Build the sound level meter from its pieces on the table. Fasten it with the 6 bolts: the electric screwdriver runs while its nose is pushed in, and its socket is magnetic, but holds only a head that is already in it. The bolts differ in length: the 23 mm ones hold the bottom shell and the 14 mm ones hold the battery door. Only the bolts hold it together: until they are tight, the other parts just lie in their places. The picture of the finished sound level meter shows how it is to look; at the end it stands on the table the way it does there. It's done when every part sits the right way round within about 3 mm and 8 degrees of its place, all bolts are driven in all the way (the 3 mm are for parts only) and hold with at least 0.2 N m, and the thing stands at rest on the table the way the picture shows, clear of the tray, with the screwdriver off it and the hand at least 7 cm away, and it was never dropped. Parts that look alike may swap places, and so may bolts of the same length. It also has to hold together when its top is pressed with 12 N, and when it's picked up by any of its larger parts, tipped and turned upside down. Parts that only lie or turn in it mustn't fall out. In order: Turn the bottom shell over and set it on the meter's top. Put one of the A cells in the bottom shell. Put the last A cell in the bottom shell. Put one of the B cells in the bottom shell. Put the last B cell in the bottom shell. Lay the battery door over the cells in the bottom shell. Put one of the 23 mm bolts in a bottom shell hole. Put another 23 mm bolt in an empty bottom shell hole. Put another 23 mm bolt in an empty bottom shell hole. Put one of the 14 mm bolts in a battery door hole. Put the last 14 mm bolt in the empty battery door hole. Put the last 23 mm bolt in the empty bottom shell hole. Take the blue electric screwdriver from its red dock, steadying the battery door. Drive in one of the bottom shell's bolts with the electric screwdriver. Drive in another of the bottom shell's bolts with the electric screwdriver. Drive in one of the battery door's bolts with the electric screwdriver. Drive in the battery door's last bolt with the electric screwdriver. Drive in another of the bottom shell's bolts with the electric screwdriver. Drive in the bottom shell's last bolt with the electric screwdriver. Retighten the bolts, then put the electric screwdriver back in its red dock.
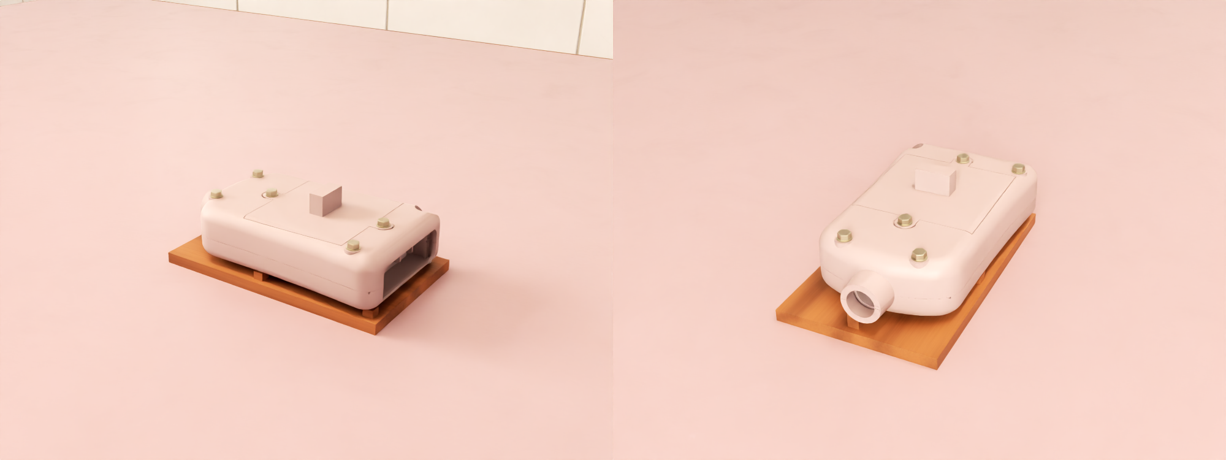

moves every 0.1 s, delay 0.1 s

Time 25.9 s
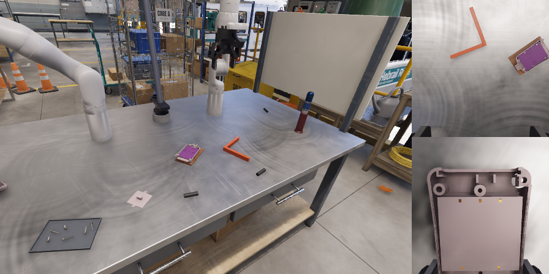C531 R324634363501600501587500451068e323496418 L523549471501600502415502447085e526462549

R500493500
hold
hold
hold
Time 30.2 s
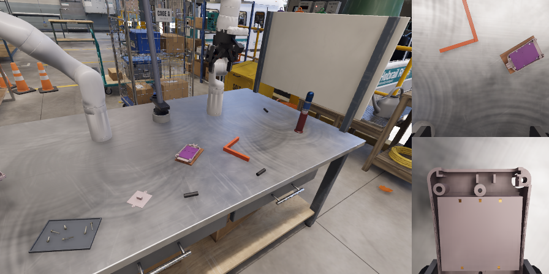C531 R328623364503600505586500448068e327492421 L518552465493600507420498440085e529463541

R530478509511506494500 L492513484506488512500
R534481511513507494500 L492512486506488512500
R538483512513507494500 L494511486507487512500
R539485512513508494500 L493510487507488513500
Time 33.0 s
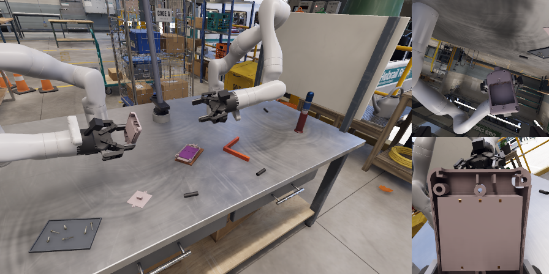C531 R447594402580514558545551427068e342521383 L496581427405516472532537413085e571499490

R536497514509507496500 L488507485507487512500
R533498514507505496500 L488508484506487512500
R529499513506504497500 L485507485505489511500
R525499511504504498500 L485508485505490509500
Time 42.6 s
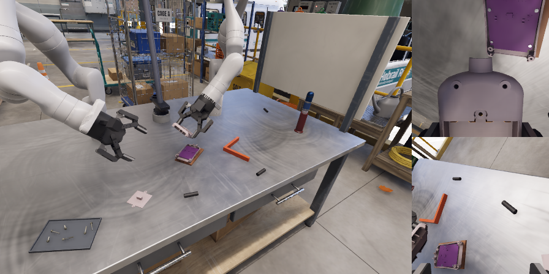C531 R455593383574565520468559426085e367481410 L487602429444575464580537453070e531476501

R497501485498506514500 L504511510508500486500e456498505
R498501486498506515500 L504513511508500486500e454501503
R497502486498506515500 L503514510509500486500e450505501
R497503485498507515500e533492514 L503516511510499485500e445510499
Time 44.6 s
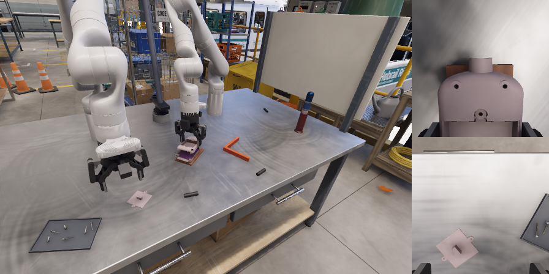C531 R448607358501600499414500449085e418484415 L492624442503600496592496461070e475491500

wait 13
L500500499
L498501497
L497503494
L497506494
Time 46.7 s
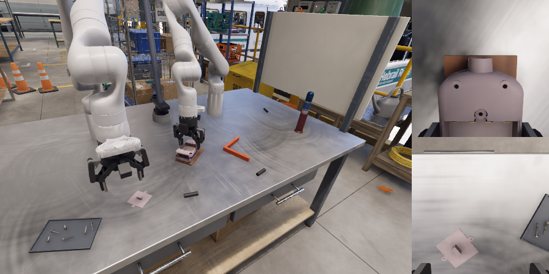C531 R448607358501600499414500449085e418484416 L491628439503600497592496461070e474494497

L500504500
L501504500
L500503500
L500502500
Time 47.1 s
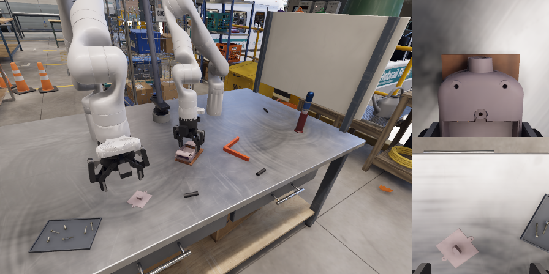C531 R448607358501600499414500449085e418484416 L491630438503600496592496461070e474495496

L499502500
L498501500
L498500500
L498500501
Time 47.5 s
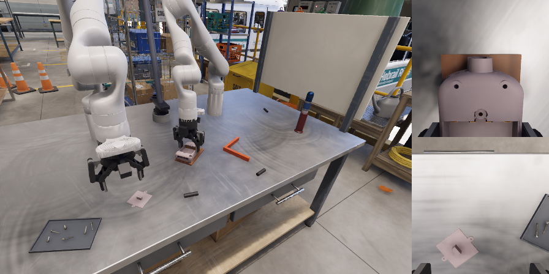C531 R448607358501600499414500449085e418484416 L490630438503600497592496461070e473495496

hold
L499501502
L499501502500500499500
hold
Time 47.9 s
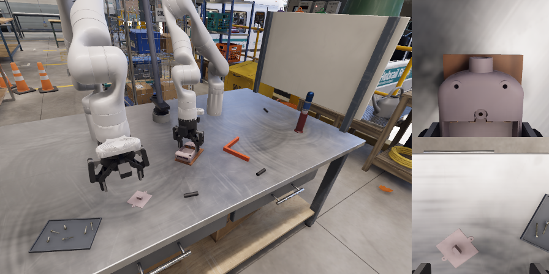C531 R448607358501600499414500449085e418484416 L490630439503600497592496461070e473495496

L500501502501500500500
L501501502
L501501502
L501501502501501500500
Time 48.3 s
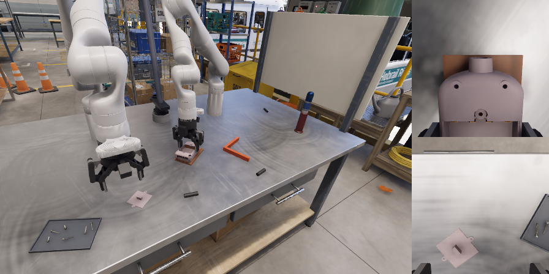C531 R448607358501600499414500449085e418484416 L490630439503600497592496462070e473495496

L500500502501501501500e499502499
hold
hold
L500500499
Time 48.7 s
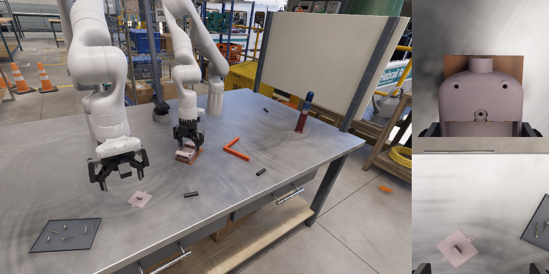C531 R448607358501600499414500449085e418484416 L490630440502600498592497461070e473495496

hold
hold
L500500499500500499514
L500500499500500499507
hold
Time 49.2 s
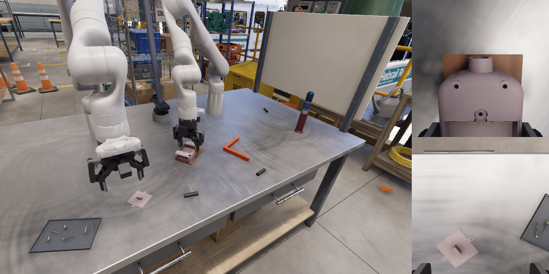C531 R448607358501600499414500449085e418484416 L490630440503600498592497461077e473496496

hold
hold
L499500501
L498500502
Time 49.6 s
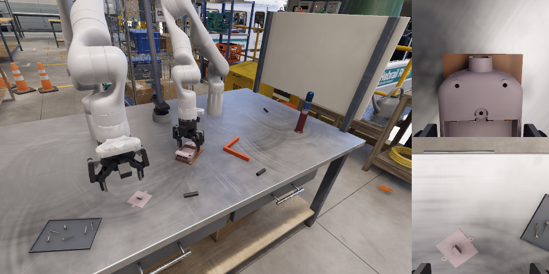C531 R448607358501600499414500449085e418484416 L490630440503600498592497461077e472496496

L497500502
hold
L498500500
L498499500
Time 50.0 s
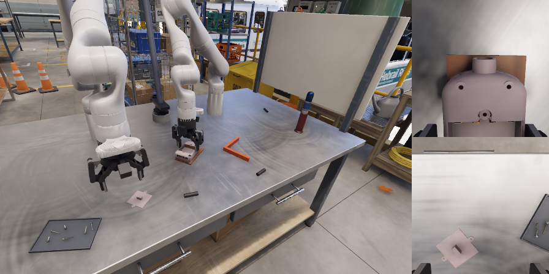C531 R448607358501600499414500449085e418484416 L489630440503600498592497461077e472496496

L500496500
L502492499
L503489499
L502487500
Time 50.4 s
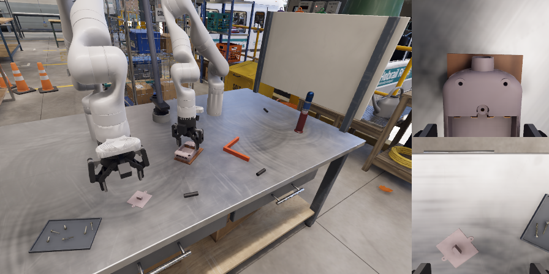C531 R448607358501600499414500449085e418484416 L489627440503600498592497461077e473494498

L504488501501499501500
L506489502502500501460
L510493504503500500460
L509495504503500501460
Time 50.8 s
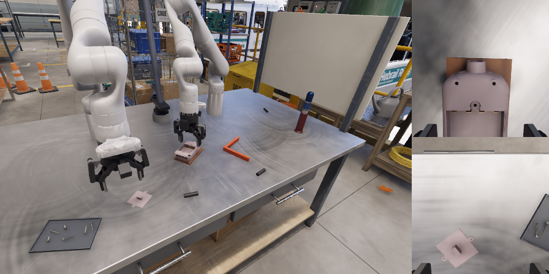C531 R448607358501600499414500449085e418484416 L492623441502600500592498461076e476492499

L509498505503499501500
L508499505503500501460
L506501504502500501471
L505503502501500500500
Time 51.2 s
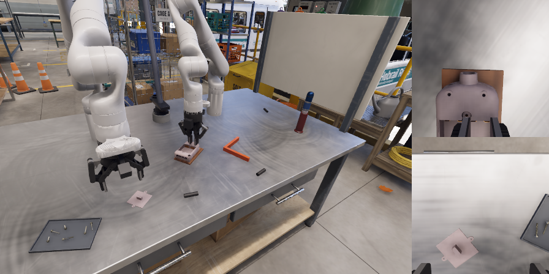C531 R448607358501600499414500449085e418484416 L495622443501600504592501461002e479491497

L502503501501500500500
L501502501
hold
hold
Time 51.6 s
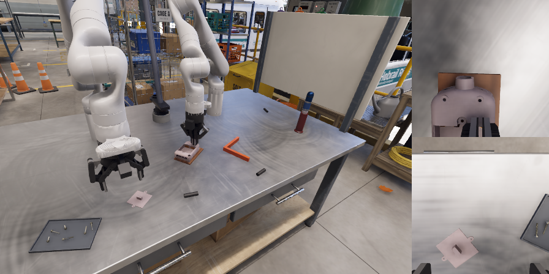C531 R448607358501600499414500449085e418484416 L496623443501600505592501461003e479491496

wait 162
L500500500500500500540
L500500500500500500540
L500500500500500500540
L500500500500500500540
L500500500500500500540
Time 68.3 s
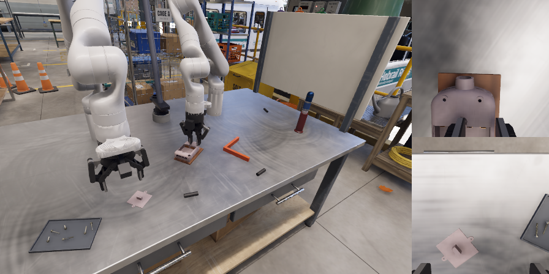C531 R448607358501600499414500449085e418484416 L496623443501600505592501461040e479491496

L500500500500500500540
L500500500500500500525
hold
hold
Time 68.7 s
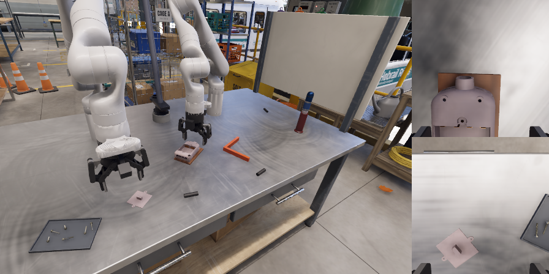C531 R448607358501600499414500449085e418484416 L496623443501600505592501461085e479491496

L498496499
L496492498499500501500
L490495495497501501500
L485505492496501501500
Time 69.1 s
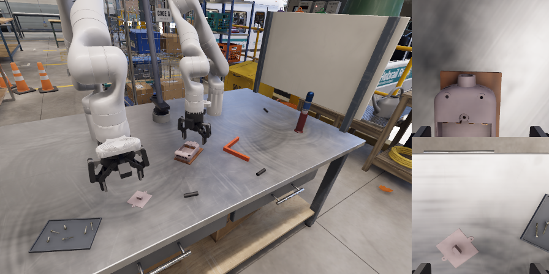C531 R448607358501600499414500449085e418484416 L495621443500600504592502461085e479491497

L485513492497501501500
L493516494
L497515497e495510491
L498513499
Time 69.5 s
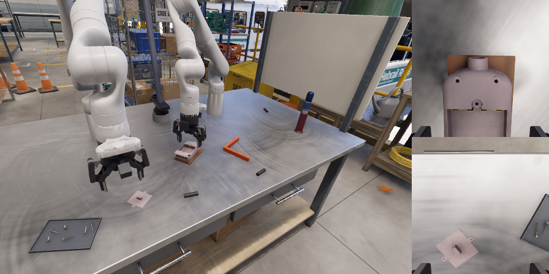C531 R448607358501600499414500449085e418484416 L490626440499600500592501460085e476494495

L499509499
L500507500
L500505500
hold
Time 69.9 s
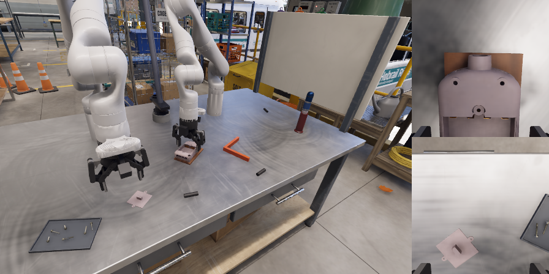C531 R448607358501600499414500449085e418484416 L490630439499600500592501460085e476496494

L500500500
L500499500500500500475
L500499500
hold
hold
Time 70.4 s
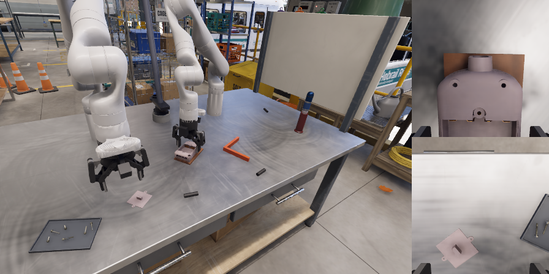C531 R448607358501600499414500449085e418484416 L489630439499600500592501460084e476495494

hold
hold
hold
L500499500
L500497500
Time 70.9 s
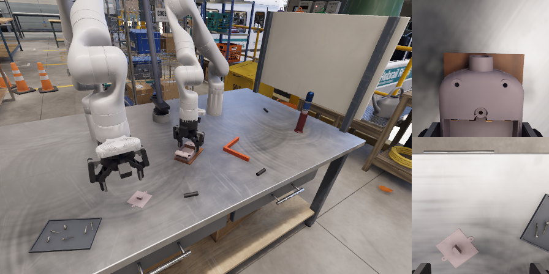C531 R448607358501600499414500449085e418484416 L490630439499600500592501460070e476495494

L500495500
L500494499
L500496500
hold
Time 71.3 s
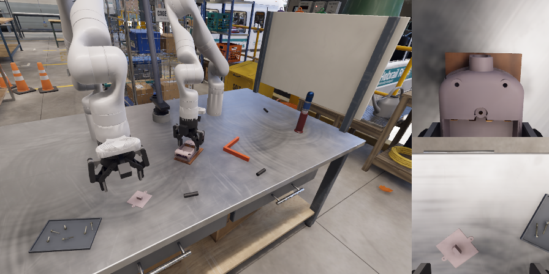C531 R448607358501600499414500449085e418484416 L490628439499600500592501460070e476495494

hold
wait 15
L500498500
L500493500
L500484500
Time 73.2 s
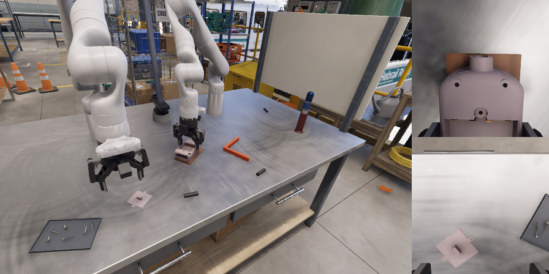C531 R448607358501600499414500449085e418484416 L490628440499600500592501460070e476494495

L500475500
L501473502500501499500
L504479506499501498500e498489518
L505493508499500497500
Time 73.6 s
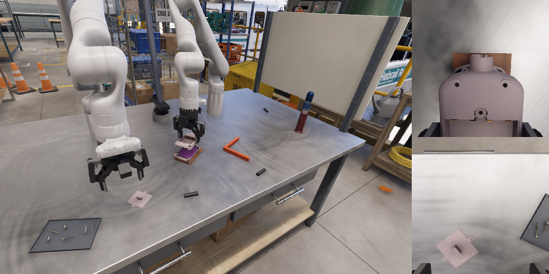C531 R448607358501600499414500449085e418484416 L490617441500600499591500459070e478488502

L503511507499500498500
L501521505
L501519503
L500509499
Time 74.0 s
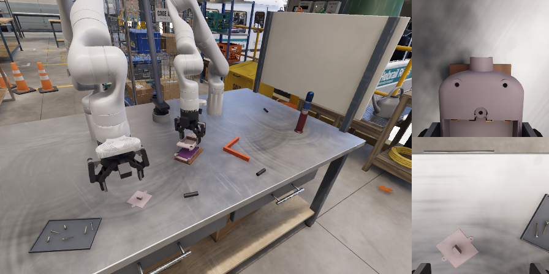C531 R448607358501600499414500449085e418484416 L491623443502600498591498459070e476490501

L500504500
hold
hold
hold
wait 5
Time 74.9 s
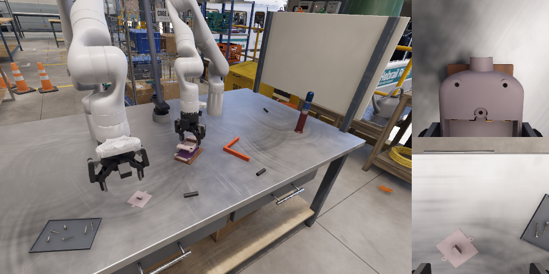C531 R448607358501600499414500449085e418484416 L491624443502600498591498459070e476491500

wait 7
L499501499
L498503496
L497505494
L497507493
L497507494
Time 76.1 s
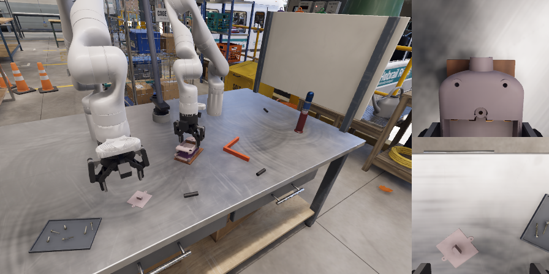C531 R448607358501600499414500449085e418484416 L490625441502600498591498459070e475492499

L498507497
L499505499
L500504500
L500504501
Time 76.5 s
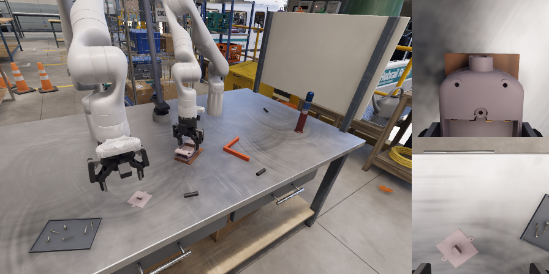C531 R448607358501600499414500449085e418484416 L490628440502600498591498459070e474494496

L499503501
L499503500
hold
L500502500
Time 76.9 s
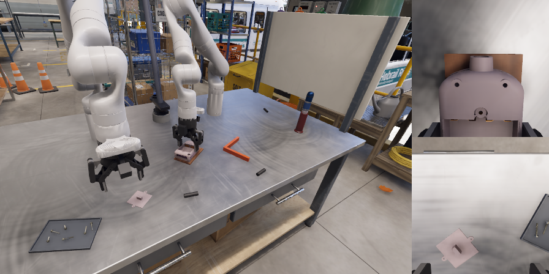C531 R448607358501600499414500449085e418484416 L489630440502600498591498459070e474495496

hold
L499501501
hold
L498501501
L499501502
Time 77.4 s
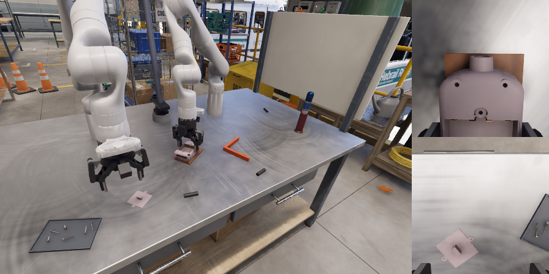C531 R448607358501600499414500449085e418484416 L489630440501600498591498459070e474495496

L499501502
L500501503501500499500
L500501502
L501501502501501500500
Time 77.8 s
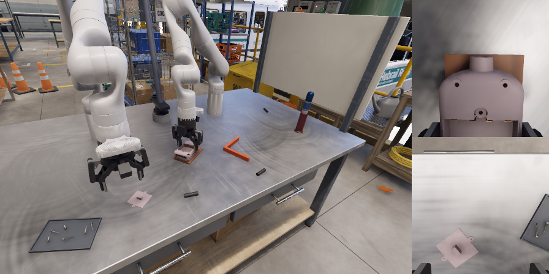C531 R448607358501600499414500449085e418484416 L489630441502600499591498459070e474495496

L501501501501501501500
L500501501501500501500
hold
hold
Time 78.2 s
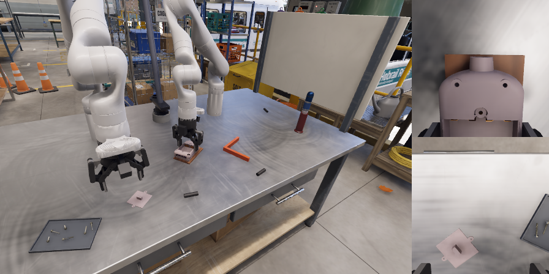C531 R448607358501600499414500449085e418484416 L489630441500600499591499459070e475495495

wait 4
L500501500501500500514
L500501500501500500507
hold
L500499499
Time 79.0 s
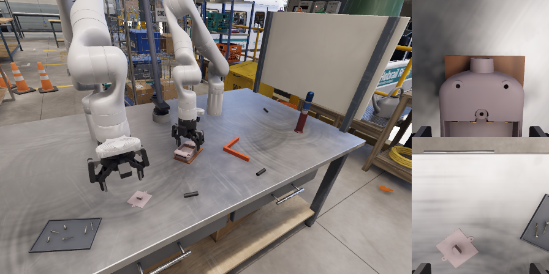C531 R448607358501600499414500449085e418484416 L489630441500600500591500459077e475495495

hold
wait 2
L498499501
L497499502
L497500502
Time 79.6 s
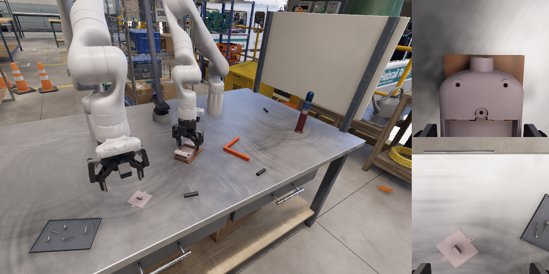C531 R448607358501600499414500449085e418484416 L488630441500600500591500459077e474495495

L498500501
L498500501
L499498501
L501495500
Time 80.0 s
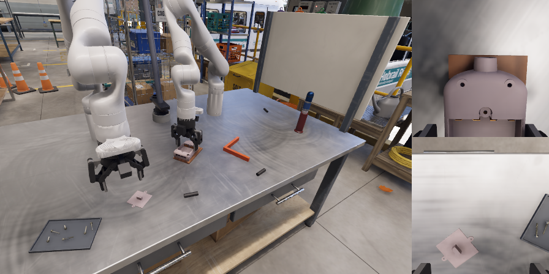C531 R448607358501600499414500449085e418484416 L488630442501600500591500459077e474495496

L502491499
L503487497e500495506
L504485498
L505487501
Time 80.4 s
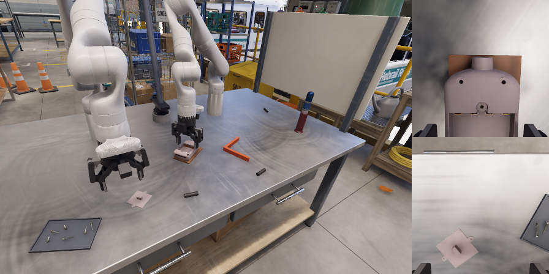C531 R448607358501600499414500449085e418484416 L488626441501600500591499459077e475493497

L507491503501500500460
L508494505502500500460
L509497505503500500460
L509500505503500500460
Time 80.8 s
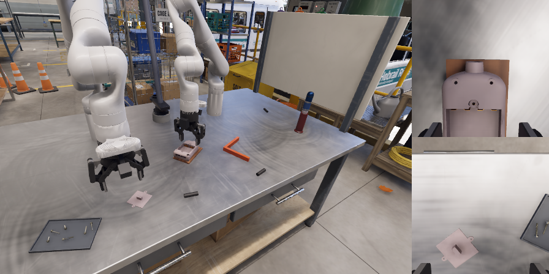C531 R448607358501600499414500449085e418484416 L491622442500600501591500459059e477491499

L508501504502500500469
L506502503
L504501502
L502501501501500499500
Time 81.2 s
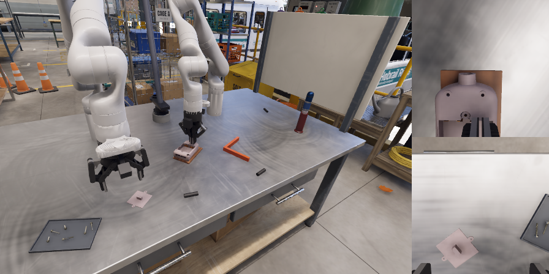C531 R448607358501600499414500449085e418484416 L494622444500600504591501459002e479490498

L500501500
hold
hold
hold
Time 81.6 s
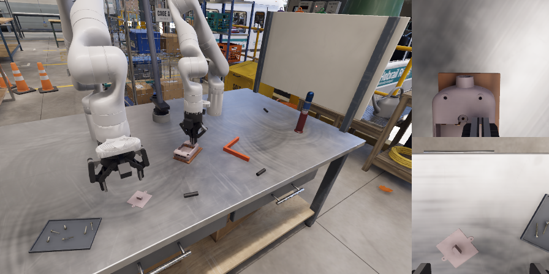C531 R448607358501600499414500449085e418484416 L495623444501600505591501459002e478491497

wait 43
L500501500
L500503500
L501505501500501501500
L501505501
L501503500
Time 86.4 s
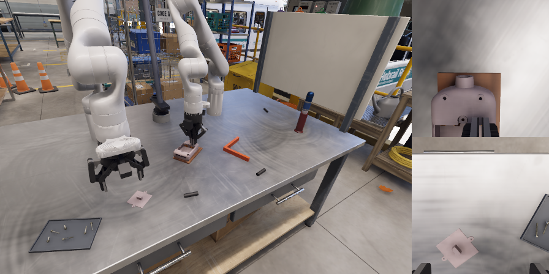C531 R448607358501600499414500449085e418484416 L495624444501600505591502458002e479491496

L499504501
L500505502
L499505503
L499506503501500499500
